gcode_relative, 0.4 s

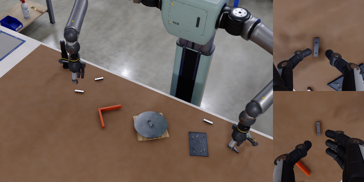R 462 -489 116, 0 0 -100, -94 -35 0, 30, tips 0 -24 145, 23 23 146, 0 23 146, -23 23 146. L 389 452 39, -1 0 -100, 90 -43 -1, 29, tips 0 24 145, 23 -103 129, 0 -23 146, -23 -102 129. Base. Camera 1501 451 1477, -60 -32 -73, -49 87 2

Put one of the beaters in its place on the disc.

T1 G91 G1 X0.0 Y0.0 Z0.0 A0.0 B0.0 C0.0 S29.9
T2 G91 G1 X-3.4 Y0.5 Z2.4 A0.0 B0.0 C0.0 S29.6
